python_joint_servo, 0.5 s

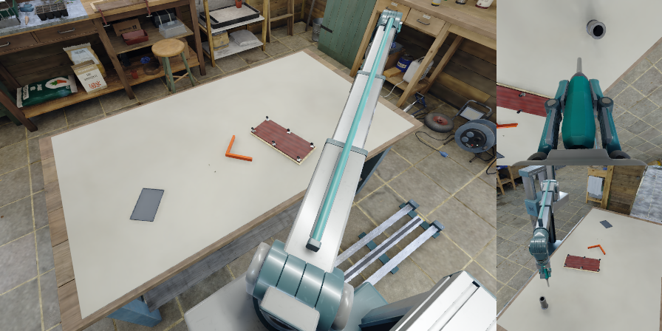R joints 59 96 272 272 0 -96 -6, 566 -855 279, -1 1 -100, -80 -60 0, 28. Torso joints 680. Base. Camera 18 130 902, 51 -33 -79, -54 -84 0
arm.servo_j([1.030, 1.668, 0.272, 0.272, 0.006, -1.673, -0.108])
arm.gripper.move(0.028)
torso.move(0.680)
base.move(0.000, 0.000, 0.000)

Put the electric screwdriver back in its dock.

arm.servo_j([1.029, 1.671, 0.271, 0.271, 0.007, -1.674, -0.109])
arm.gripper.move(0.000)
base.move(-0.001, -0.059, 0.000)
